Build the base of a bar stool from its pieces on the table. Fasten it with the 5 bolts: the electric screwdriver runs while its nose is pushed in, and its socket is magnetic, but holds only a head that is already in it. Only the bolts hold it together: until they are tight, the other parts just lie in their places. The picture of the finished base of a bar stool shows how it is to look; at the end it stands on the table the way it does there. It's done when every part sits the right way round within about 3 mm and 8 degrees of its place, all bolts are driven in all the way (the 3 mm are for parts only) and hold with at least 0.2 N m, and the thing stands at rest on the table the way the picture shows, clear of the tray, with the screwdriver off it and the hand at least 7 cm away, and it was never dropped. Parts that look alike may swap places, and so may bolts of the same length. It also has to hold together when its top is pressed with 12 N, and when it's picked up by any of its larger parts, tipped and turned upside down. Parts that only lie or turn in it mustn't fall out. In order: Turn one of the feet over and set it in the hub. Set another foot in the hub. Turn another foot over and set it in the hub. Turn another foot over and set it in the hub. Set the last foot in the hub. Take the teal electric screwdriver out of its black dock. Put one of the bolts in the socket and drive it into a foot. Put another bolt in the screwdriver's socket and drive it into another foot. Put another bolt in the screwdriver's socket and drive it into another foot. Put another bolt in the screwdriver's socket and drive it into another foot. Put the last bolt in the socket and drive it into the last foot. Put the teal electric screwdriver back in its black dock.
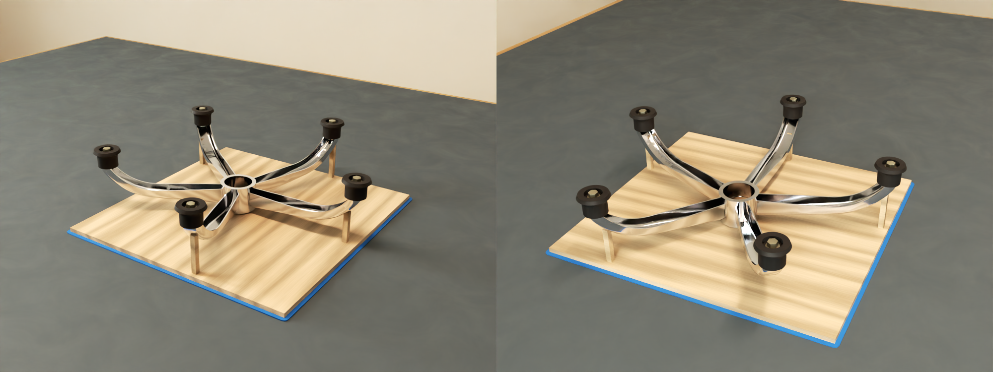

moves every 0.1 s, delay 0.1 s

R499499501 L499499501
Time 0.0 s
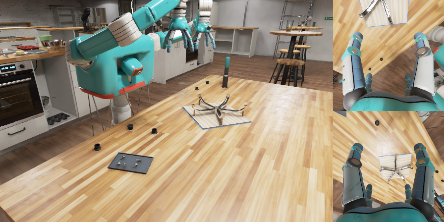C524 R510532495500600500556500583126t500427623i572500623m500572623r428500623e461510453 L550539571500600500445500417126t500573623i573500623m500427623r427500623e545519635

L499498501
R499498500
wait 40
R499494501 L499494500
R499486501e499488501 L499487501e499489500
R499478501e498479501 L499479501e498479501
R498473501e498474501 L498473501e498473501
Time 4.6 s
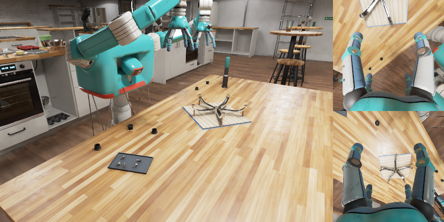C524 R511529495500600500556500583126t500427623i572500623m500572623r428500623e461508454 L550537571500600501445500417126t500573623i573500623m500427623r427500623e545517635

R499472501e499473501 L498471500e499472501
R500470500e499471501 L500470500e499470500
R499470501e500471500 L500470500e500471501
R499473501e500474499 L499473501e501474501
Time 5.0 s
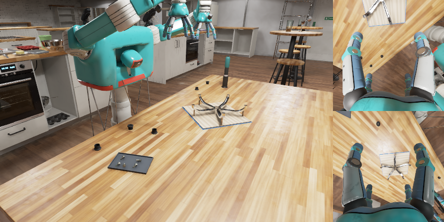C524 R510517495500600500556500583126t500427623i572500623m500572623r428500623e459496455 L550525571500600500444500417126t500573623i573500623m500427623r427500623e544504635

R499479500e501480498 L499479501e502480501
R500487500e502488497 L500487500
Le502495500
hold
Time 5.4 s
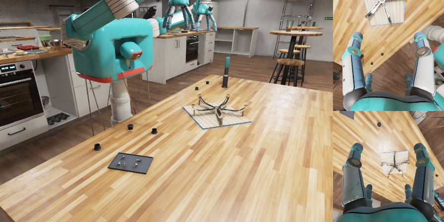C524 R510508495500600500556500583126t500427623i572500623m500572623r428500623e459487455 L550516571500600500445500417126t500573623i573500623m500427623r427500623e544495635

L499499501
hold
hold
hold
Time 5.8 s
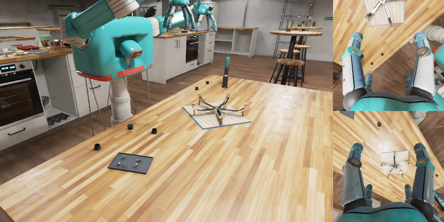C524 R511509495500600500556500583126t500427623i572500623m500572623r428500623e459487455 L550516571500600500445500417126t500573623i573500623m500427623r427500623e544496635

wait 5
R500499500
R502500499500501498500
R505502498500502496500
R508503495500503494500
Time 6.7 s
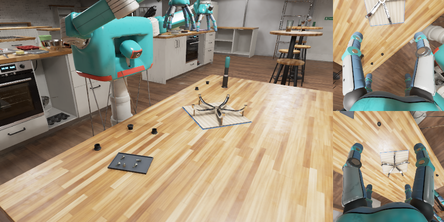C524 R511509495501600500556499583126t500427623i572500623m500572623r428500623e459487455 L550516571500600500445500417126t500573623i573500623m500427623r427500623e544496635

R512505493500504492500
R515507491500505490500
R519508489500505488500e499513490
R521508488500505486500
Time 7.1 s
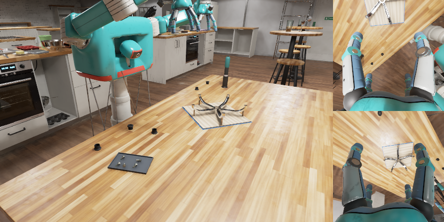C524 R517512492513599500561492579126t500427623i572500623m500572623r428500623e458489452 L550516571500600500445500417126t500573623i573500623m500427623r427500623e544496635

R524507486501506484500
R525506483500507482500e495518486
R527505480500506479500 Le501502499
R528503479499506477500
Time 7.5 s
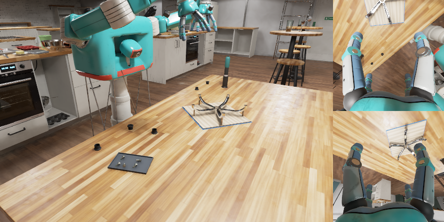C524 R528516485536593498564477574126t500427623i572500623m500572623r428500623e457496446 L550516571500600500445500417126t500573623i573500623m500427623r427500623e544495635

R527500477499505476500
R525496477498504475500e489523484
R522493477497503474500
R519489478497501472500
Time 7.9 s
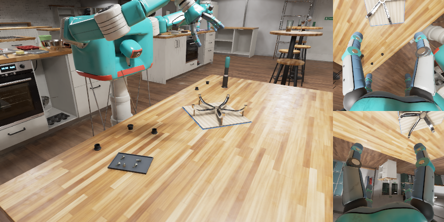C524 R541516475566575493557456569126t500427623i572500623m500572623r428500623e453505439 L550516571500600500445500417126t500573623i573500623m500427623r427500623e544496635

R514485479496500471500e483527483
R508483482494498470500
R501480487492496470500
R494478492491494471500
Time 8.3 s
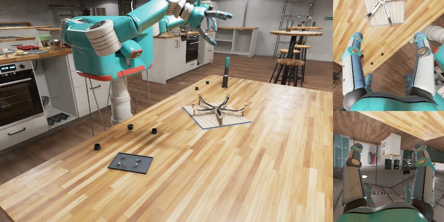C524 R549510466591539490534441573126t500427623i572500623m500572623r428500623e446517432 L550516571500600500445500417126t500573623i573500623m500427623r427500623e544495635

R487478497489492471500e476527487
R480480503487490472500
R473483508485489474500e472525489
R466489512483488476500e468522489
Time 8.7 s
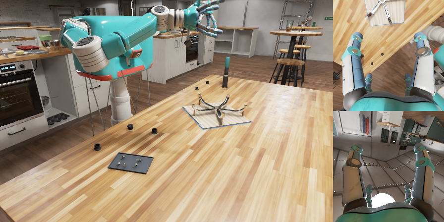C524 R544501464600496499499446584126t500427623i572500623m500572623r428500623e435529426 L550516571500600500445500417126t500573623i573500623m500427623r427500623e544495635

R461496516481486479500e466521489
R457505519478485482500e463520490
R456515520475485486500e460516492
R455527520473484491500
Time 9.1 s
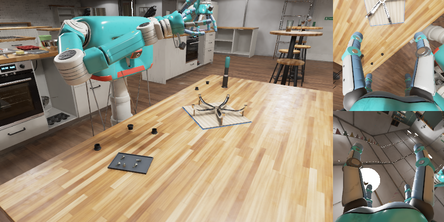C524 R527499471592468524468477592126t500427623i572500623m500572623r428500623e420538421 L550516571500600500445500417126t500573623i573500623m500427623r427500623e544496635

R454541519471484496500
R455553515469485502500e455502494
R456562509468486508500e456496495
R456570502468488513500e457494498
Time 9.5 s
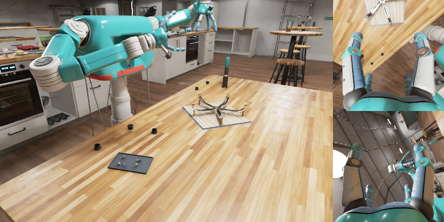C524 R507517480580481557446519582126t500427623i572500623m500572623r428500623e401541419 L550516571500600500445500417126t500573623i573500623m500427623r427500623e544495635

R455572496468489516500e460492500
R452573489469490519500e463489501
R450570482470492521500e466486502
R449565476471494523500e470485502
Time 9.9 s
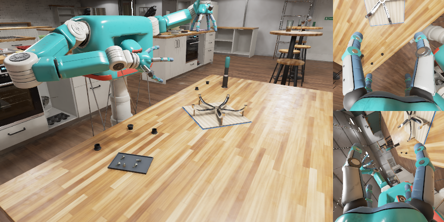C524 R487551479568529567427537557126t500427623i572500623m500572623r428500623e382538418 L550516571500600500445500417126t500573623i573500623m500427623r427500623e544495635

R447559472473496523500e473484503
R447550468474497523500e476483504
R448541467476497522500e480483504
R449533466478498521500e483484504
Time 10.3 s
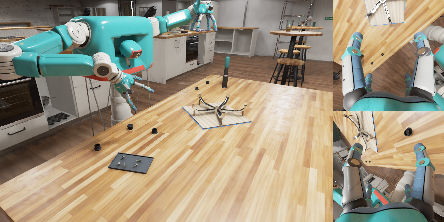C524 R463579466546574549412529537126t500427623i572500623m500572623r428500623e370531420 L550516571500600500445500417126t500573623i573500623m500427623r427500623e544495635

R452526467479499520500
R457518469481500517500e488486503
R462512473483500515500
R467507477486500513500e492491503
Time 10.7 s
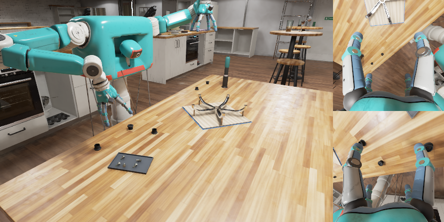C524 R442592450520595522405513529126t500427623i572500623m500572623r428500623e363524421 L550516571500600500445500417126t500573623i573500623m500427623r427500623e544496635

R473503479488500511500
R478502484490501509500
R484500489493501506500
R490499494496500504500e497499502
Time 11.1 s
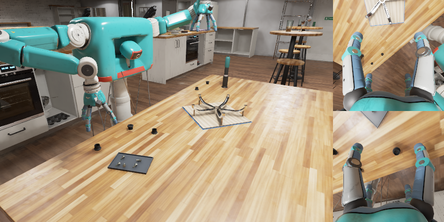C524 R429595440503600504404502529126t500427623i572500623m500572623r428500623e360519423 L549516571500600500445500417126t500573623i573500623m500427623r427500623e544496635

R495498497 Le500497501
hold
hold
hold
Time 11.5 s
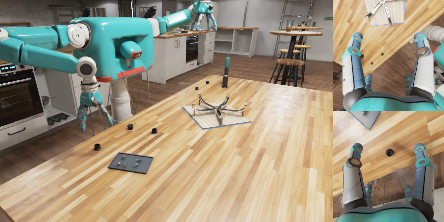C524 R426594438500600500404500529126t500427623i572500623m500572623r428500623e359518423 L550516571500600500445500417126t500573623i573500623m500427623r427500623e544495635

hold
hold
hold
hold
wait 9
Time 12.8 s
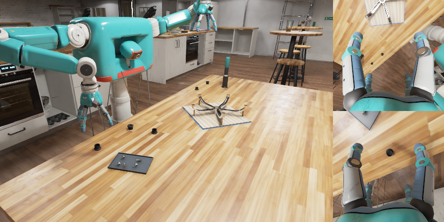C524 R426595439500600500404500529126t500427623i572500623m500572623r428500623e359519423 L550516571500600500445500417126t500573623i573500623m500427623r427500623e544496635

hold
hold
hold
hold
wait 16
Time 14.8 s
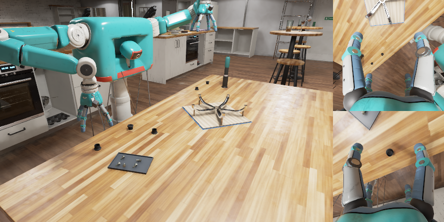C524 R426595439500600500404500529126t500427623i572500623m500572623r428500623e359519423 L550516571500600500445500417126t500573623i573500623m500427623r427500623e544496635

hold
hold
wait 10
L498500497499499501500
R500500500t500503500i497500500m500497500r503500500 L496502493499497502500t500497500i496500500m500504500r504500500e500497498
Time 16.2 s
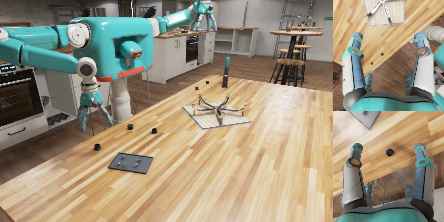C524 R426595439500600500404500529126t500427623i572500623m500572623r428500623e359519423 L550516571500600500445500417126t500573623i573500623m500427623r427500623e544496635

R499509500t500512500i488500500m500488500r512500500 L492507486498494505500t500488500i488500500m500512500r512500500e499493497
R498519501 L488511480496490508500t500488500i488500500m500512500r512500500e499493497
R499526500t500510499i489500499m500489499r511500499 L484518474494486512500t500490500i489500500m500511500r511500500e501498496
R501529499t500507499i490500499m500490499r510500499 L482524469492484514500t500493500i489500500m500511500r511500500
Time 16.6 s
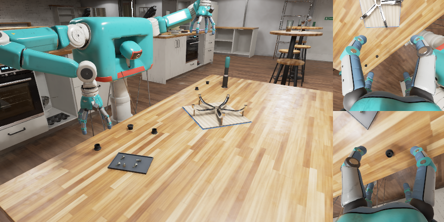C524 R426600439499600500404499528112t500437624i563500624m500563624r437500624e359523423 L546520565493600497453494412113t500563624i563500624m500437624r437500624e544494634

R501523500t500506500i489500500m500489500r511500500 L483530468491482516500t500494500i489500500m500511500r511500500
R500512501t500505500i488500500m500488500r512500500 L484534469490481518500t500495500i489500500m500511500r511500500
R500504501t500506500i487500500m500487500r513500500 L485535471488481519500t500495500i489500500m500511500r511500500
Rt500507500i488500500m500488500r512500500 L487534472486481520500t500493500i489500500m500511500r511500500
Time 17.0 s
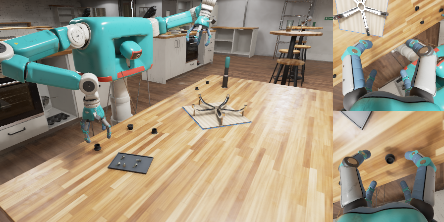C524 R426610438499600500404499529093t500445623i551500623m500551623r449500623e360531423 L538533551472594479482474405092t500555624i551500623m500449623r449500623e546500632

Rt500508500i488500500m500488500r512500500 L487534472485481521500t500492500i488500500m500512500r512500500
Rt500509500i488500500m500488500r512500500 L486535473485482521500t500491500i488500500m500512500r512500500
Rt500509500i495500500m500495500r505500500 L485535475484484522500t500491500i495500500m500505500r505500500
Rt500511500i495500500m500495500r505500500 L486534477484486522500t500490500i494500500m500506500r506500500
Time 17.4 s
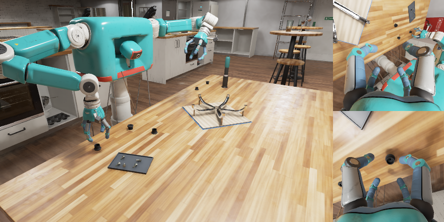C524 R426610438500600500404499529070t500454623i537500623m500537623r463500623e360532423 L532549537455575451520455413071t500546624i538500624m500462624r462500624e547514635

Rt500511500 L487534479484487523500t500488500
Rt500504499i490500498m500490498r510500498 L488533481484488524500t500495499i489500498m500511498r511500498
Rt500512497i479500493m500479493r521500493 L489534483484491525500t500488496i479500493m500521493r521500493
Rt500517494i473500488m500473488r527500488 L491534485484493525500t500497500i500500499m500500499r500500499
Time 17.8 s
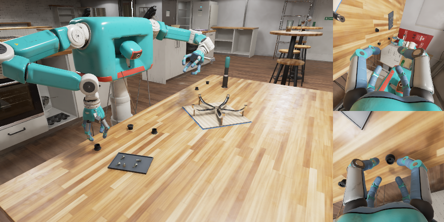C524 R426610438500600500404500529053t500466623i532500623m500532623r468500623e360532423 L526564527446542427553449432053t500534623i532500623m500468623r468500623e544535638

Rt500513496i483500493m500483493r517500493 L492530487487495522500i506500501m500494501r494500501
Rt500495502i515500505m500515505r485500505 L492524489490497519500i511500503m500489503r489500503
Rt500489505 L494516492494498513500
L497510495497499507500t500501500
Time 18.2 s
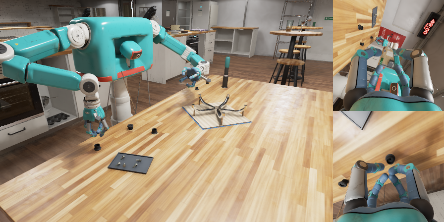C524 R426610438500600500404500529021t500478619i512500616m500512616r488500616e360532423 L522576521444507417574459447047t500531623i529500622m500471622r471500622e533562634

L498503498498500503500
L499500500
hold
hold
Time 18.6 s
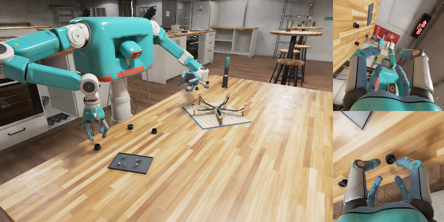C524 R426610438500600500404500529050t500468623i531500623m500531623r469500623e360532423 L522579519445500417577463449050t500532623i531500623m500469623r469500623e530567632

hold
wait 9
R499500499
R499503498
R499508497
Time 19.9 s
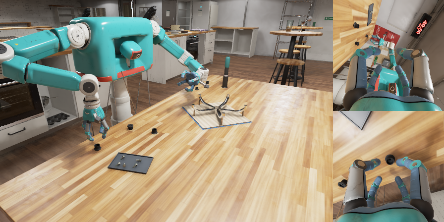C524 R426611438500600500404500529050t500468623i531500623m500531623r469500623e360532423 L522579519445500417577463448050t500532623i531500623m500469623r469500623e530567632

R499514496
R499517495
R498517497
R498514499
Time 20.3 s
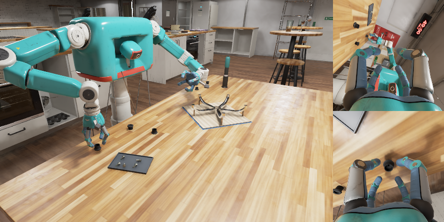C524 R426618436499600500404499529050t500468623i531500623m500531623r469500623e360536424 L522579519445500417577463448050t500532623i531500623m500469623r469500623e530567632

R499509500
R500505500
hold
hold
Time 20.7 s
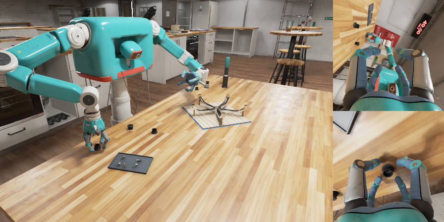C524 R426622436500600500404499529050t500468623i531500623m500531623r469500623e360539425 L522579519445500417577463448050t500532623i531500623m500469623r469500623e530567632

hold
hold
hold
hold
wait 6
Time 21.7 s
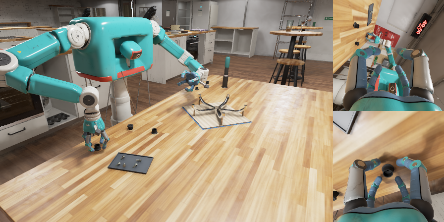C524 R426622436500600500404500529050t500468623i531500623m500531623r469500623e361539425 L522579519445500417577463448050t500532623i531500623m500469623r469500623e530567632

hold
hold
hold
hold
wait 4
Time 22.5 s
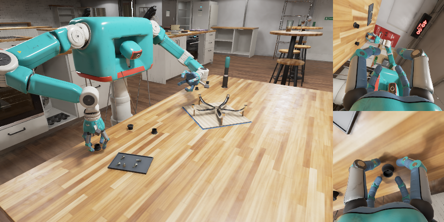C524 R426622436500600500404500529050t500468623i531500623m500531623r469500623e361539425 L522579519445500417577463448050t500532623i531500623m500469623r469500623e530567632

hold
hold
hold
hold
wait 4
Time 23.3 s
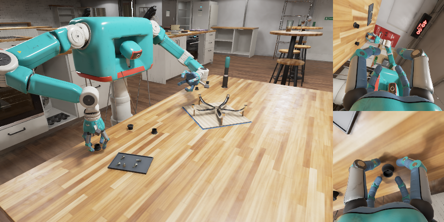C524 R426622436500600500404500529050t500468623i531500623m500531623r469500623e361539425 L522579519445500417577463448050t500532623i531500623m500469623r469500623e530567632

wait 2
Rt500506499i496500500m500496500r504500500
hold
Rt500505500i496500500m500496500r504500500
Rt500504500i496500500m500496500r504500500
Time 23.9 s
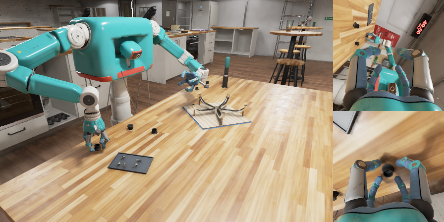C524 R426622436500600500404500529044t500472623i529500623m500529623r471500623e361539425 L522579519445500417577463448050t500532623i531500623m500469623r469500623e530567632

Rt500504500i496500500m500496500r504500500
Rt500505500i496500500m500496500r504500500
Rt500504500i496500500m500496500r504500500
Rt500504500i496500500m500496500r504500500
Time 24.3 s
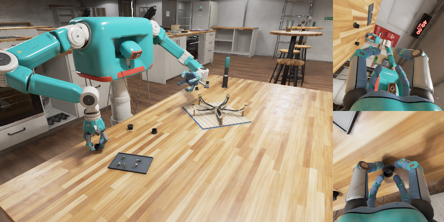C524 R426622436500600500404500529034t500477623i525500623m500525623r475500623e361539425 L522579519445500417577463448050t500532623i531500623m500469623r469500623e530567632

Rt500504500i496500500m500496500r504500500
Rt500504500i496500500m500496500r504500500
Rt500504500i496500500m500496500r504500500
Rt500504500i496500500m500496500r504500500
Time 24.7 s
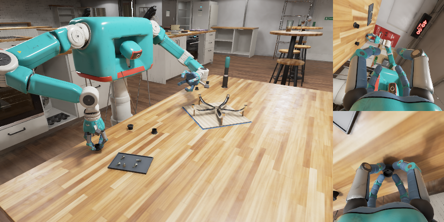C524 R426622436500600500404500529025t500482623i521500623m500521623r479500623e361539425 L522579519445500417577463448050t500532623i531500623m500469623r469500623e530567632

Rt500504500i496500500m500496500r505500500
Rt500501500i495500500m500498500r505500500
R500496501t500499500i495500500m500500499r499500500
R501492502t500502499i499500499m500498499r502500499
